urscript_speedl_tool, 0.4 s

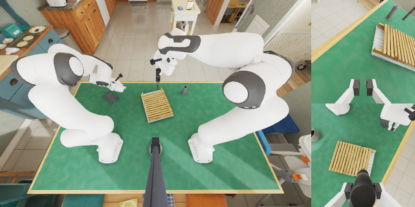R 23 549 595, -42 88 -23, -50 -1 87, 36. L -298 771 629, 74 64 20, 49 -30 -82, 12. Head 0 60. Camera 1656, 0 87 50, 100 0 0

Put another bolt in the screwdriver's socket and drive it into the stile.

speedl(in_tool([-0.115, -0.141, 0.036, -0.01, -0.03, 0.01]), a=5) # right
rq_move(171) # right
speedl(in_tool([-0.159, -0.055, -0.079, 0.42, -0.69, -0.56]), a=5) # left
rq_move(217) # left
set_head([0.00, 0.00])
